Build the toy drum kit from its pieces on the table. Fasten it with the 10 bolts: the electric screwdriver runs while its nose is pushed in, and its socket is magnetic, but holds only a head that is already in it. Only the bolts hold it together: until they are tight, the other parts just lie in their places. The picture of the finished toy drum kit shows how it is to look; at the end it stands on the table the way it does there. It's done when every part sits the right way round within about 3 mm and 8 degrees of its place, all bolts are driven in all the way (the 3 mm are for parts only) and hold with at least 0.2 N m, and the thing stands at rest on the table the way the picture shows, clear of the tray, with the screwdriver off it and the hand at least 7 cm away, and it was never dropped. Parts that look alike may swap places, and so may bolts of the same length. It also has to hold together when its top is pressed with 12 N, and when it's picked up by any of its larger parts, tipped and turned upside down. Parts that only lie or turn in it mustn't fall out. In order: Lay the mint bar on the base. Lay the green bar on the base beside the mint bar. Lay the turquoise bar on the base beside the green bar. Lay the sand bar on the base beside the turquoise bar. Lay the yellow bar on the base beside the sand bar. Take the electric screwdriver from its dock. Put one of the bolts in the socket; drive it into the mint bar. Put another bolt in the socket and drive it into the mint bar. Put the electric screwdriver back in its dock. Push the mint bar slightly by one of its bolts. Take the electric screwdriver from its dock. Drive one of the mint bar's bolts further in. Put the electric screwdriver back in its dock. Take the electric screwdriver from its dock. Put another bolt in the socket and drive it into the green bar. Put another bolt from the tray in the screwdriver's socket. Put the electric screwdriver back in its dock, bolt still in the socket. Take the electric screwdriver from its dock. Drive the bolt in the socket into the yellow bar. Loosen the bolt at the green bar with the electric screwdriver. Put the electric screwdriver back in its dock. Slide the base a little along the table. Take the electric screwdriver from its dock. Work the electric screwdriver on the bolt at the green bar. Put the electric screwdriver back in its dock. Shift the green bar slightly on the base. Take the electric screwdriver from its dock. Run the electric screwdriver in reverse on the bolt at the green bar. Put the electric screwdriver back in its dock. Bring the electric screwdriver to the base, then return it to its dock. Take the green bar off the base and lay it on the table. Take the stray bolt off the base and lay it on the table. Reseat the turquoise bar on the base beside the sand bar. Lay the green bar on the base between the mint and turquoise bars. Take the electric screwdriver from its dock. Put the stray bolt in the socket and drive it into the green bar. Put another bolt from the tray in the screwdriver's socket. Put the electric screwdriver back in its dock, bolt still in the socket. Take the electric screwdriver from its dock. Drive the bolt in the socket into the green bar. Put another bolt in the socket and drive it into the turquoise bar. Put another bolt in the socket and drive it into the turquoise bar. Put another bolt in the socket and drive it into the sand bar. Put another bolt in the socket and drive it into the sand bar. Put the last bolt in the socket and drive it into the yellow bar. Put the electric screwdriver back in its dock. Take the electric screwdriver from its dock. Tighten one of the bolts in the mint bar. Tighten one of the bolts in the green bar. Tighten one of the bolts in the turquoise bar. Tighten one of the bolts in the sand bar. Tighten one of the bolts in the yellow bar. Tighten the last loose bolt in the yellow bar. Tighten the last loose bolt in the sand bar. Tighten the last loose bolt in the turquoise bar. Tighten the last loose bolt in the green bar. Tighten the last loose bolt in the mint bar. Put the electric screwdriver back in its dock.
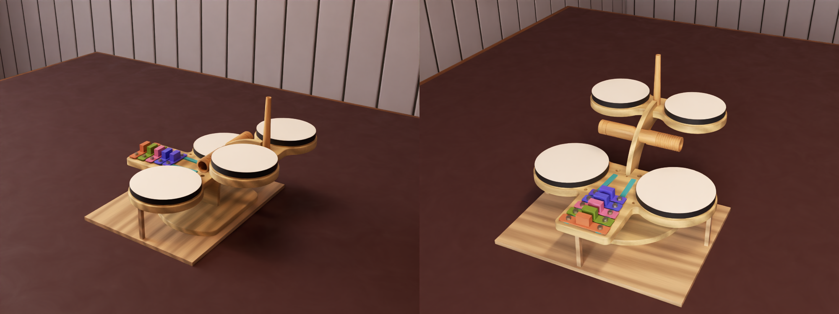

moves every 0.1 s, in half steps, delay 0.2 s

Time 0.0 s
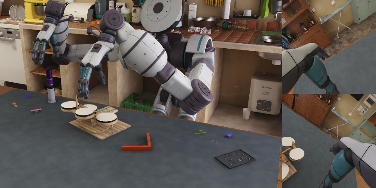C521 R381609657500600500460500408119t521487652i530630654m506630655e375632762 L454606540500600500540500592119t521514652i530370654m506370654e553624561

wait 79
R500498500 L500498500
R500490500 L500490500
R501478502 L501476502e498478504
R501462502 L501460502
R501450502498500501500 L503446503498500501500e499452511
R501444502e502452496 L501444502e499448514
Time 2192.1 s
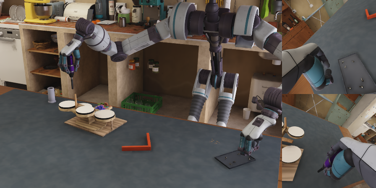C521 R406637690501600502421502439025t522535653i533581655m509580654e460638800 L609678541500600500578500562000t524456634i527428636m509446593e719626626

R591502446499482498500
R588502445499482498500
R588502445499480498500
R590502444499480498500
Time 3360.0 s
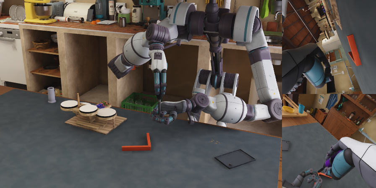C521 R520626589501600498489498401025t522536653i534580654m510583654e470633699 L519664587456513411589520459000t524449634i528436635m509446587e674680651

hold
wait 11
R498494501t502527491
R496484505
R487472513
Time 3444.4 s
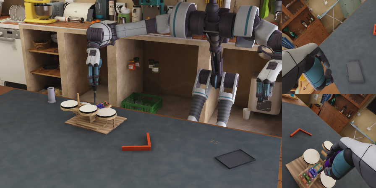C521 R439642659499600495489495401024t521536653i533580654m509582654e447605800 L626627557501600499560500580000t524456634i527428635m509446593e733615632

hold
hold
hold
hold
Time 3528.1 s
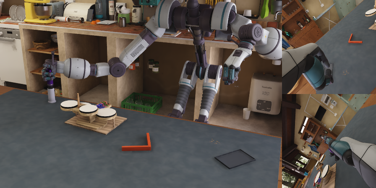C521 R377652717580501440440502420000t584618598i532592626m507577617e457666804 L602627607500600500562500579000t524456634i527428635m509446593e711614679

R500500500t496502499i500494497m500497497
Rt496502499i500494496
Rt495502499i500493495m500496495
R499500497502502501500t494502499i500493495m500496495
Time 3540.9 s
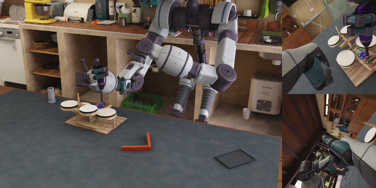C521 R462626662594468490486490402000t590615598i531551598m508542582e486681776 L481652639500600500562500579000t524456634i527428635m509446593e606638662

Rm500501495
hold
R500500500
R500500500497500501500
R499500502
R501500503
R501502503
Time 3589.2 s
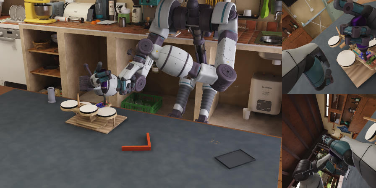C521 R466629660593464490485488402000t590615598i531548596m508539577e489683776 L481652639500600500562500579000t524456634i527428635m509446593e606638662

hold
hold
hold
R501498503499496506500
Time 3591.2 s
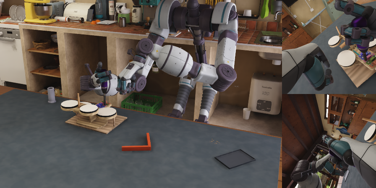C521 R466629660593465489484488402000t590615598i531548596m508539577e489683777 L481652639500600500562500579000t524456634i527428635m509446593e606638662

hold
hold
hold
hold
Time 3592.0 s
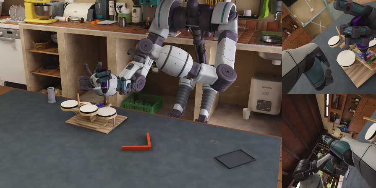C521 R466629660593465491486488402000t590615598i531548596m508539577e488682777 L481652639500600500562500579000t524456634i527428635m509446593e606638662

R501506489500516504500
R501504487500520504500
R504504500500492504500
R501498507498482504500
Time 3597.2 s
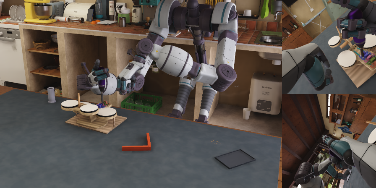C521 R464626658593464491485486402000t590615598i531547596m508539577e487680773 L481652639500600500562500579000t524456634i527428635m509446593e606638662

R504512502
R502508501
R502506501
R502508501
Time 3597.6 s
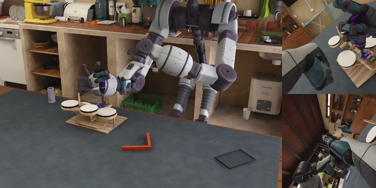C521 R464629658593464491485486402000t590615598i531547596m508539577e488681774 L481652639500600500562500579000t524456634i527428635m509446593e606638662

R502514501
R498518499
R497516496
R497514496m499503495
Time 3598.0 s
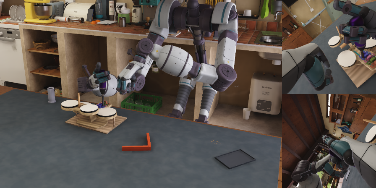C521 R465630658593465491485485402000t590615598i531548596m508539577e488681774 L481652640500600500562500579000t524456634i527428635m509446593e606638662

hold
R496514498
hold
R496508500
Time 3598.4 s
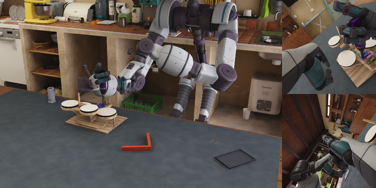C521 R465631658594466491485486402000t590615598i531548596m507539577e488681774 L481652640500600500562500579000t524456634i527428635m509446593e606638662

hold
R496508500
hold
R496510498
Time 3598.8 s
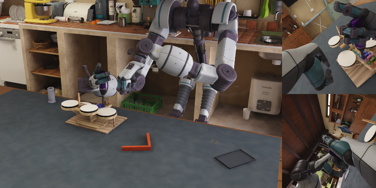C521 R465631658593465491486485402000t590615598i531548596m507539577e488681774 L481652640500600500562500579000t524456634i527428635m509446593e606638662

hold
R498510499
hold
hold
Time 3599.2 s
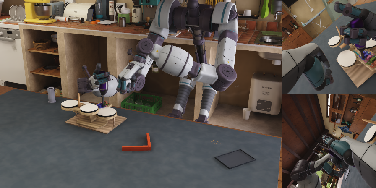C521 R465631658593465491485485402000t590615598i531548596m507539577e488681774 L481652640500600500562500579000t524456634i527428635m509446593e606638662

hold
hold
R496508500
hold
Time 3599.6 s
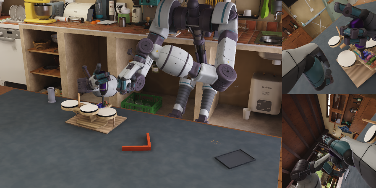C521 R465631658593465491486485402000t590615598i531548596m507539577e488681774 L481652640500600500562500579000t524456634i527428635m509446593e606638662

hold
hold
R496506498
R497502496
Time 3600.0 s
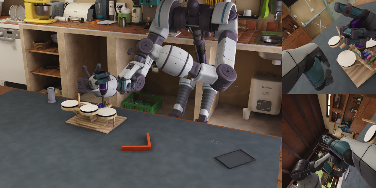C521 R465631658593465492486485402000t590615598i531547596m507539577e488681774 L481652640500600500562500579000t524456634i527428635m509446593e606638662

R497498496501502498500
R497498496501506498500
R499498497500504500500
R499500502500494500500
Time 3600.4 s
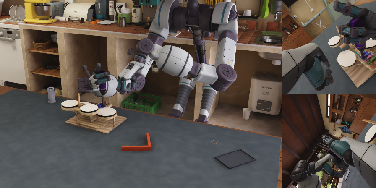C521 R465630658593465490484486402000t590615598i531547596m507539577e488682774 L481652639500600500562500579000t524456634i527428635m509446593e606638662

R498500504500492500500
R498498499500502500500
R499496497499506502500
R500496500499496502500
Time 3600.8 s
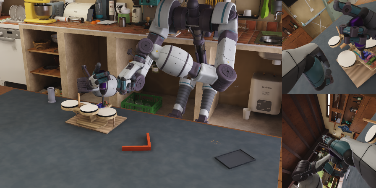C521 R464630658593464491485486402000t590615598i531547596m507539577e488681774 L481652639500600500562500579000t524456634i527428635m509446593e606638662

R499494502
R500494500499500502500
R501494498498506504500
R502492501
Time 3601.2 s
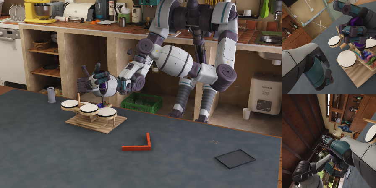C521 R464630658593463492486486402000t590615598i531547596m507538577e488681774 L481652639500600500562500579000t524456634i527428635m509446593e606638662

R501492503498498504500
hold
hold
R500500500501500503500
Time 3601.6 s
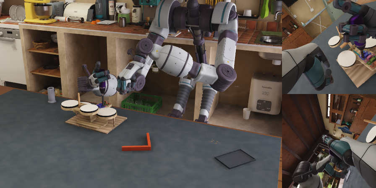C521 R464629658593464492485485402000t590615598i531547596m507538577e488681773 L481652639500600500562500579000t524456634i527428635m509446593e606638662

R502498501
hold
hold
hold
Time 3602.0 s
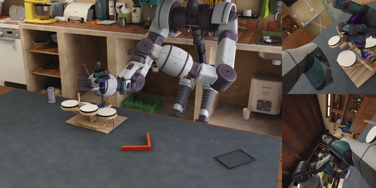C521 R464629658593464491485486402000t590615598i531547596m507538577e488681774 L481652639500600500562500579000t524456634i527428635m509446593e606638662

R500498500
R500494500
R500490500
R495484497498500499500
R490482493
R487486490496500498500
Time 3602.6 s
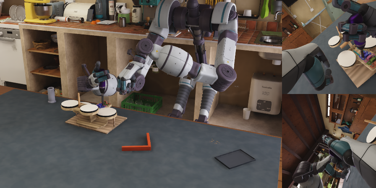C521 R464627658593464491485486402000t590615598i531547596m507538577e487681773 L481652639500600500562500579000t524456634i527428635m509446593e606638662

R489492490
R494496493
R499496497499502502500
R502498501
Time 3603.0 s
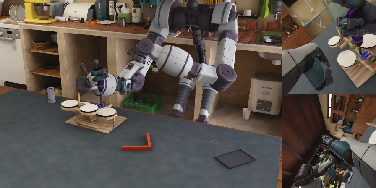C521 R461625656592462492485484402000t590615598i531547596m507538577e486679770 L481652639500600500562500579000t524456634i527428635m509446593e606638662

hold
hold
hold
hold
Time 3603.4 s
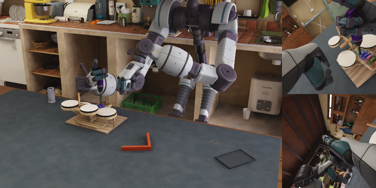C521 R461625656592462492484484403000t590615598i531547596m507538577e487679770 L481652639500600500562500579000t524456634i527428635m509446593e606638662

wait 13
R500502500
R500508500
R502512501
R502514501
R502510501
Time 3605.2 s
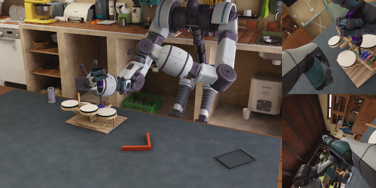C521 R462627656592462491484484403000t590615598i531547596m507538577e487679770 L481652639500600500562500579000t524456634i527428635m509446593e606638662

R499506502
R499506502
R502510501
R502516501
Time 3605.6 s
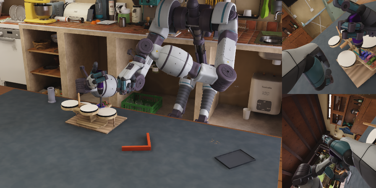C521 R461629656592462492484484403000t590615598i531547596m507538577e487680771 L481652639500600500562500579000t524456634i527428635m509446593e606638662

R498518499
R496516498
R499514497
hold
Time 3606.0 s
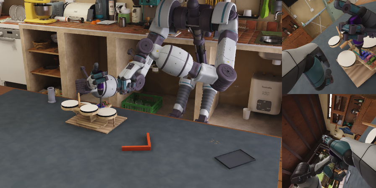C521 R462630656593464491485483403000t590615598i531548596m508538577e487679771 L481652640500600500562500579000t524456634i527428635m509446593e606638662

hold
R495514496
hold
hold
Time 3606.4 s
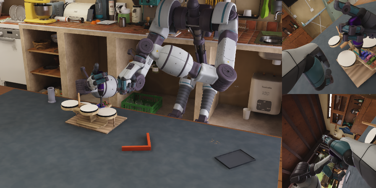C521 R462631656593464492485483403000t590615598i531548596m507539577e487680771 L481652639500600500562500579000t524456634i527428635m509446593e606638662

hold
hold
hold
R496508498
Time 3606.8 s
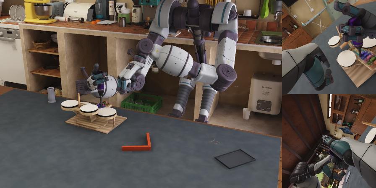C521 R462631656593464492485483403000t590615598i531548596m507539577e487680771 L481652640500600500562500579000t524456634i527428635m509446593e606638662

hold
R495508497
hold
hold
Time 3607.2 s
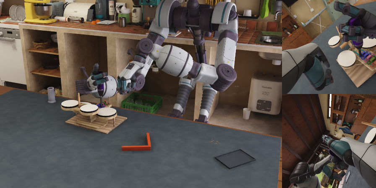C521 R462631656593464492485483403000t590615598i531548596m507539577e487680771 L481652640500600500562500579000t524456634i527428635m509446593e606638662

R496510498
hold
R498508499501500498500
hold
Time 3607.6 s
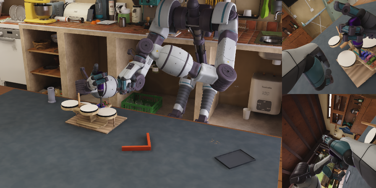C521 R462631656593463492485483403000t590615598i531547596m507539577e487679770 L481652640500600500562500579000t524456634i527428635m509446593e606638662

hold
R496506498
R496502500
R496498498501504498500e497502512
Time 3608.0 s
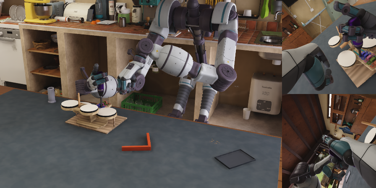C521 R462631656593463492485483403000t590615598i531547596m507539577e487679770 L481652640500600500562500579000t524456634i527428635m509446593e606638662

R495498496501506498500e494504517
R496498498501500498500
R498500504500490500500
R499498502500494500500
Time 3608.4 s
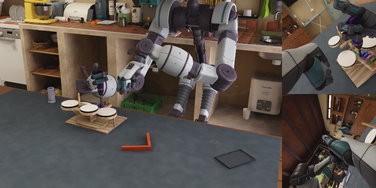C521 R462630655592463490483484403000t590615598i531547596m507539577e486680772 L481652640500600500562500579000t524456634i527428635m509446593e606638662

R499498497500508500500
R501498498499506502500
R500496504499492502500
R498496504499492502500e486490498
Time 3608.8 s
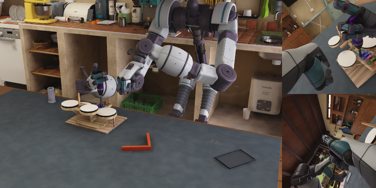C521 R462630655592462490483484403000t589615598i531547596m507538577e486680772 L481652639500600500562500579000t524456634i527428635m509446593e606638662

R501494498499504502500
R503492499
R503490504
R501492503500498504500
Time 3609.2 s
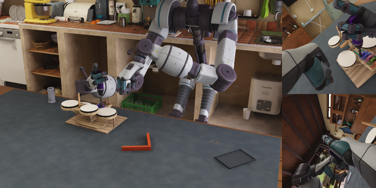C521 R461629656592461491484484403000t589615598i531547596m507538576e486680772 L481652639500600500562500579000t524456634i527428635m509446593e606638662

hold
hold
hold
hold
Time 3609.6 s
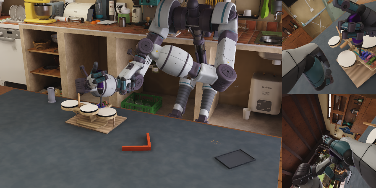C521 R462628656592462492485484402000t589615598i531547596m507538576e485679772 L481652639500600500562500579000t524456634i527428635m509446593e606638662

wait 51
R500496500
R500492500
R499490502
R493488506
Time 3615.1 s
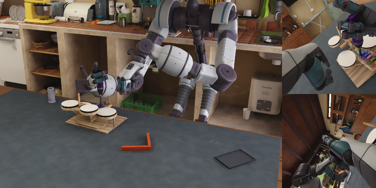C521 R461628656592462492485484402000t589615598i531547596m507538576e485679772 L481652639500600500562500579000t524456634i527428635m509446593e606638662

R482486509
R472488513
R468492516499500502500
R474494514
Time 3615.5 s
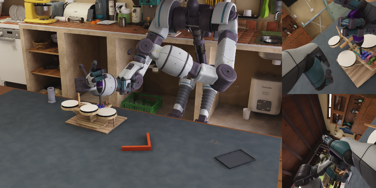C521 R459626657592462492485484402000t589615598i531547596m507538577e483678772 L481652639500600500562500579000t524456634i527428635m509446593e606638662

R484496510
R493496506
hold
hold
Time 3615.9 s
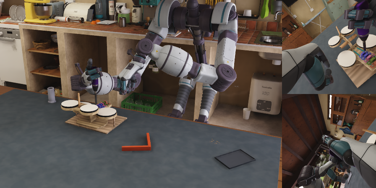C521 R454625660592462492485484403000t589615598i531547596m507538576e481677773 L481652639500600500562500579000t524456634i527428635m509446593e606638662

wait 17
R500502500
R502508501
R502510501
R500512500
